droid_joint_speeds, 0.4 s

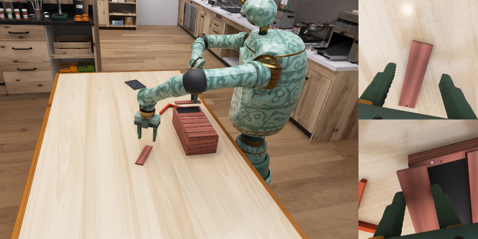R joints 87 30 -98 122 -131 94 -136, 350 -70 898, -4 9 -100, -35 93 10, 37. L joints 101 34 -127 79 -98 66 -72, 541 259 836, 0 0 -100, -100 9 0, 61. Torso joints 324. Base. Camera 312 1309 1575, 7 -86 -51, -99 -12 7

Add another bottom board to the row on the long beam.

[-0.13, -0.41, 0.02, -0.19, -0.14, 0.08, 0.20, 0.69, -0.02, -0.01, 0.00, -0.02, 0.00, 0.00, 0.00, 0.45, 0.004, 0.000, 0.000, 0.000]
